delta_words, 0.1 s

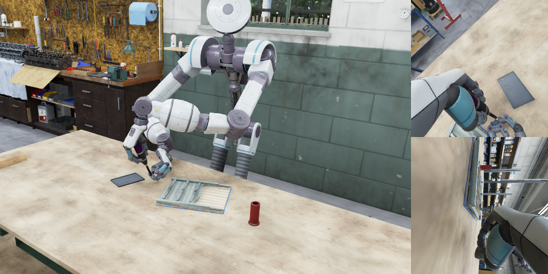R -246 811 1669, -58 53 -62, 63 -18 -75, 0, tips 24 50 132, 28 66 135, 9 55 86. L -291 673 1626, 31 90 30, 65 -43 62, 23, tips 21 -30 153, 34 -72 154, 8 -75 154. Base. Camera 1608, 1 33 94, 100 -3 0

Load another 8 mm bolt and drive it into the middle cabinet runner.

R right 0t501503499i500498499m500500500 L right 4 down 7 away 4 tipaway 0 close 14t504464488i495517493m500517492 B500500500
